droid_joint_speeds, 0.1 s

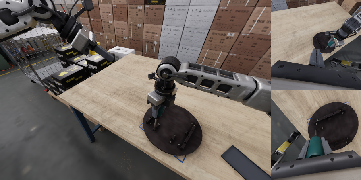R joints 81 19 -84 95 -98 93 26, 427 -26 174, 0 1 -100, 75 -66 0, 36. L joints 101 65 -81 106 -65 64 -21, 477 180 379, 33 -62 -71, -88 -47 0, 0. Torso joints 417. Base. Head 11 40. Camera 123 16 540, 75 15 -64, 19 -98 0

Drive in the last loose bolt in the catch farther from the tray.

[-0.03, -0.01, -0.02, -0.02, -0.03, -0.03, -0.01, 0.76, 0.00, -0.01, 0.00, -0.01, 0.00, 0.00, -0.01, 0.95, -0.001, 0.000, 0.000, 0.00, 0.00, 0.00]
